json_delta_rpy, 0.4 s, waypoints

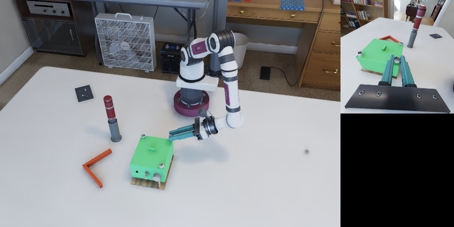R 337 -10 893, 16 -91 -38, -98 -18 1, 17. Camera 1150 214 1787, -71 -20 -68, -24 97 -3

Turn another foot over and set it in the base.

{"arm": {"position": {"x": 0.9, "y": -7.1, "z": -14.6}, "rotation": {"roll": -2.0, "pitch": -1.0, "yaw": 0.0}, "grip": 0.13}}
